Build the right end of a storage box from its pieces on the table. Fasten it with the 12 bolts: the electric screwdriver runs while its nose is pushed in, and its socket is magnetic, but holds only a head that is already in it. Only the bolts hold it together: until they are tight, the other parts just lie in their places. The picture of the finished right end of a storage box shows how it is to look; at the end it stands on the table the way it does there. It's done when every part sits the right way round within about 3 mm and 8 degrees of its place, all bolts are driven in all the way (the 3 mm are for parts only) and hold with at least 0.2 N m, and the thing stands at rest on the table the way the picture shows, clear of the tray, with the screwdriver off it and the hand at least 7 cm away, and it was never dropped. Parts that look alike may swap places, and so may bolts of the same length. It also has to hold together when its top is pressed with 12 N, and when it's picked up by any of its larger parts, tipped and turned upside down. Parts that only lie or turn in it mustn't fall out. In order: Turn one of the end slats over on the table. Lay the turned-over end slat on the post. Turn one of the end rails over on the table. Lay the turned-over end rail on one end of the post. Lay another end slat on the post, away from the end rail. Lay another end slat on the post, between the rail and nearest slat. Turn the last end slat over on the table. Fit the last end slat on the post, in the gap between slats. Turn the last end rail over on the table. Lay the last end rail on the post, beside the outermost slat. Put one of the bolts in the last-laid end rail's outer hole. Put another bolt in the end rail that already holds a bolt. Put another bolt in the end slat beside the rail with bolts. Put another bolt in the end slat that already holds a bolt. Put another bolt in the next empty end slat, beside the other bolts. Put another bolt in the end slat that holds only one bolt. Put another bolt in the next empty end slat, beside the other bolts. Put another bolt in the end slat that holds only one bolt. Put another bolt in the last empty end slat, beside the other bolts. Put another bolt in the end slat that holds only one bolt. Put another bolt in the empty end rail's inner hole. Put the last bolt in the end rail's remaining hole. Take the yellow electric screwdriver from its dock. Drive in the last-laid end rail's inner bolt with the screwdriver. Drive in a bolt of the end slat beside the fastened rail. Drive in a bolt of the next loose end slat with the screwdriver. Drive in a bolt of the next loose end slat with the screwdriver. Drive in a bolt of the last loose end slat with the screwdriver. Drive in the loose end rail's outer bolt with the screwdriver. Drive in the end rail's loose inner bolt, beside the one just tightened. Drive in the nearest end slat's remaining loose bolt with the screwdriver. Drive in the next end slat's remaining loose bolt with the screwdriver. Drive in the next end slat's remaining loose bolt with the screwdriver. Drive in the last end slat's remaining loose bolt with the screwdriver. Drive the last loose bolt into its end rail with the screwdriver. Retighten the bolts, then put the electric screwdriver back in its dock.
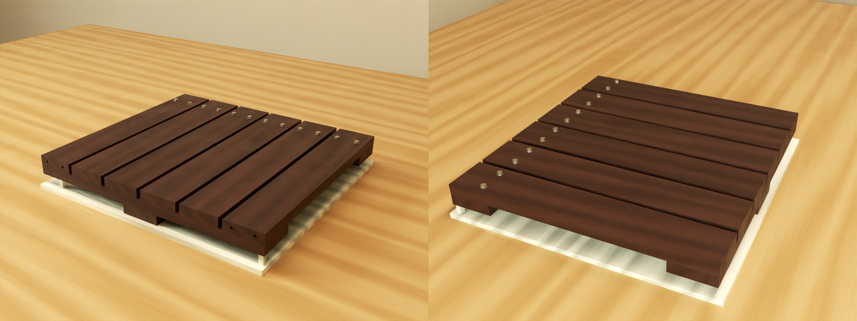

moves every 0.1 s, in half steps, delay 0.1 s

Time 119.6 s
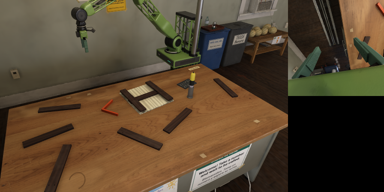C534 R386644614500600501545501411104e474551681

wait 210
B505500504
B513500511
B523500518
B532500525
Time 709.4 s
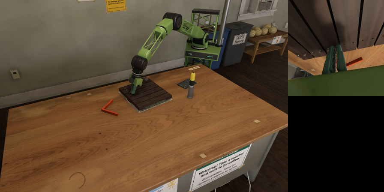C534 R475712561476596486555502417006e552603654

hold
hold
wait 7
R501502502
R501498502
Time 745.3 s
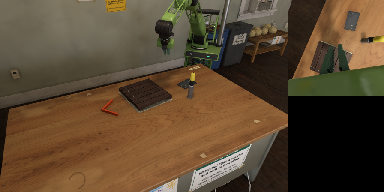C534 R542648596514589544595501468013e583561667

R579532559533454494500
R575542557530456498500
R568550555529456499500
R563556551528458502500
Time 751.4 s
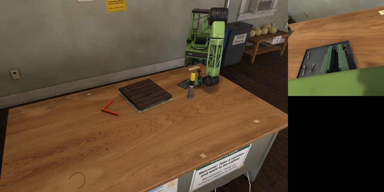C534 R588721631438539568574500568009e631590631

hold
hold
R501488502
R501468502
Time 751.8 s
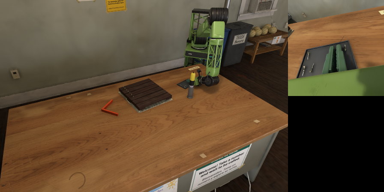C534 R588721631438539568574500568006e631590631

R497442495496502501500
R487422489492506503500
R475414481488510504500
R460418472482514503500
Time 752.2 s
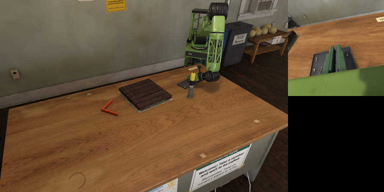C534 R587709630439541568575503566006e630580637

R450422464479516505500
R448424461476518507500
R447428459473520507500
R441432458471522508500
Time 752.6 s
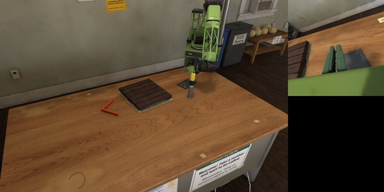C534 R577692622446549568582515555006e622568647

R438442453470524509500
R435452450469526508500
R433458450467528509500
R425464450465528510500
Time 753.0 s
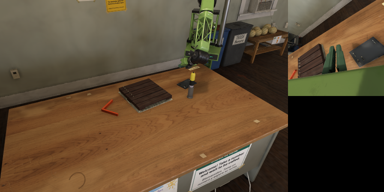C534 R564678612455562564589530534006e613562654

R423470447465530510500
R422474442465532510500
R422482438465532510500
R420488439464532511500
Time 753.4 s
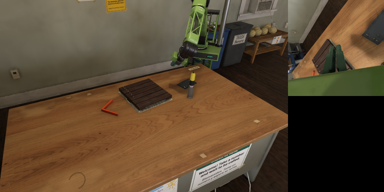C534 R547671600464575556591541502006e601562657

R419498437464534511500
R417502438463534509500
R416510437464534508500
R418516436464534508500
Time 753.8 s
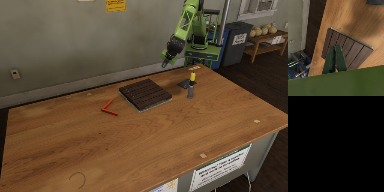C534 R529670587472586543584544468006e590568657

R418524433464534508500
R421528436464534508500
R421534436464534508500
R421542436466534507500
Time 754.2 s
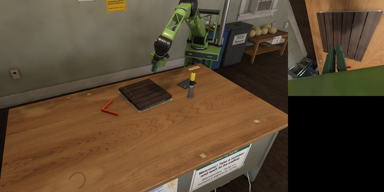C534 R511673573476593526568536436006e578579654

R423552439469530508500
R430566442470528506500
R436572447472526505500
R441578451473524504500
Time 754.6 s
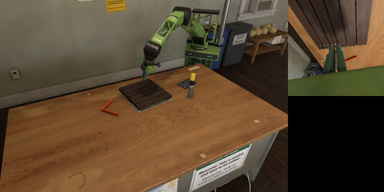C534 R495684560475596510549521415006e567593650

R451580459478520503500
R461582469482516503500
R475572481490510503500
R490558493494504502500
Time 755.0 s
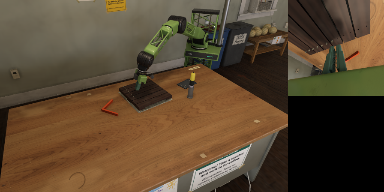C534 R484701551474597498534507406006e559608646

R500536497
hold
hold
hold
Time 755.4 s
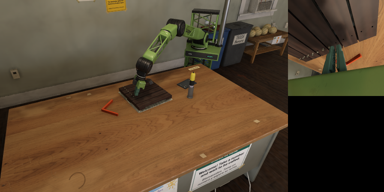C534 R482709550473596496532505405006e558612645

hold
R500502500
hold
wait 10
R500504500
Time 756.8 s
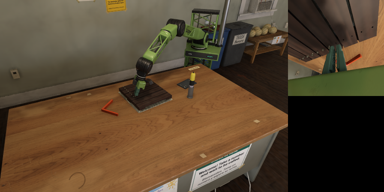C534 R482709550473596496532505405006e558612645

R500508503
R500510503
R501508502
R501508502
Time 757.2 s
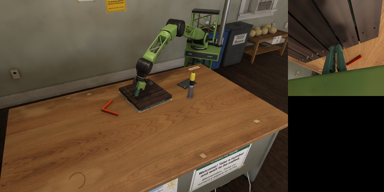C534 R482710550473596496532505405006e558612645

R501508502
R500506500
R502504499
R500504500
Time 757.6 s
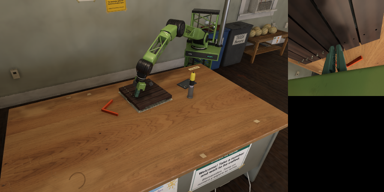C534 R482712550473596496532505405006e558613645

R500504500
R500506500
R500504500
R501508502
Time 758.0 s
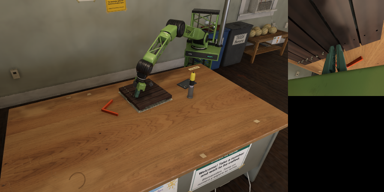C534 R482713550473596496532505405006e558613645

R501510502
R500510500
R500508500
R500506500
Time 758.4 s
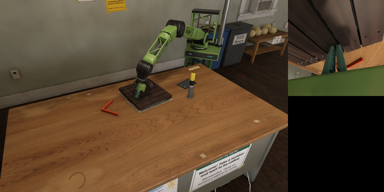C534 R482715550473596496532505405006e557614645

R501504502
R501506502
R500506500
R500506500
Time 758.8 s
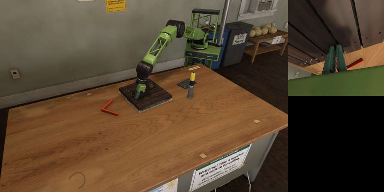C534 R482716550473596496532505405006e557614645

R500508500
R500510500
R500500500
hold
hold
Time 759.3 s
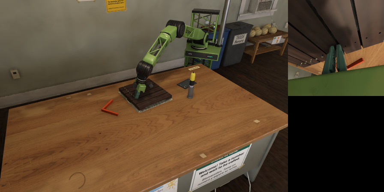C534 R482716550473596496532505405006e557614645

hold
hold
hold
hold
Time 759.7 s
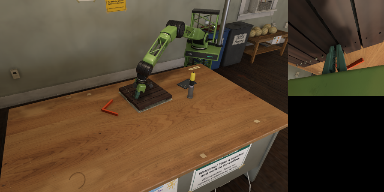C534 R482716550473596496532505405006e557615644

hold
hold
hold
hold
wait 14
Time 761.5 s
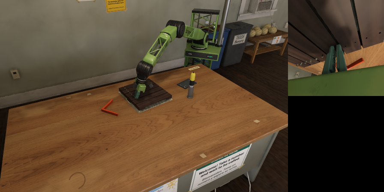C534 R482716550473596496532505405006e557615644

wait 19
R500500500500500500514
R500500500500500500507
hold
hold
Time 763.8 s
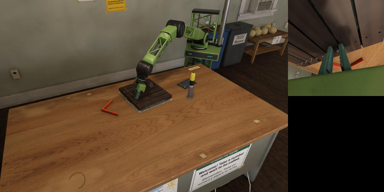C534 R482715550473596496532505405014e557614645

hold
R500492500
R500474500
R500448500
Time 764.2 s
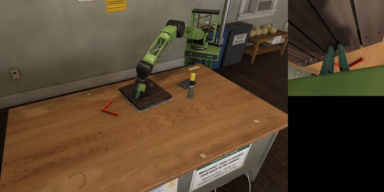C534 R482714550473596496532505405013e557614645

R500428503
R500422503
R498426501
R500442500
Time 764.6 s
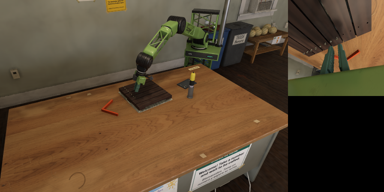C534 R482699551473596496532505405013e559607647

R502454499
R500474497
R500490500
hold
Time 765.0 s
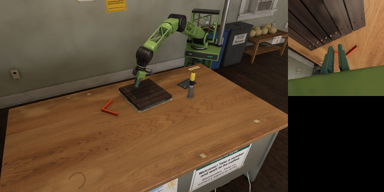C534 R483690550473596496532505405013e560604648

R500500500
hold
hold
hold
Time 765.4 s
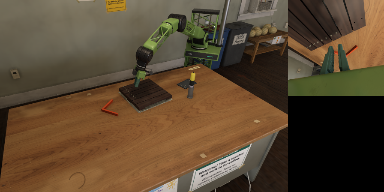C534 R482690551473596496532505405013e560604648

hold
hold
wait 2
B498502503
B491508512
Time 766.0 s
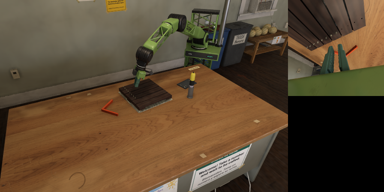C534 R482690551473596496532505405013e560604648

B481517525
B471526538
B464534548
B461541554
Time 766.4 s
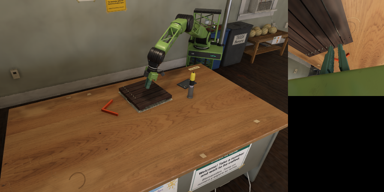C534 R509691544474596494539505408013e579604647

B461545557
B463545557
B468543552
B475538544
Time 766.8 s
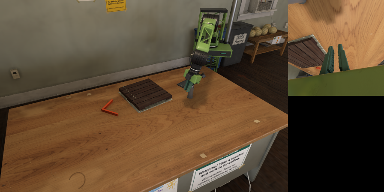C534 R578690534475596490554505416013e629604647

B482529534
B489518522
hold
hold
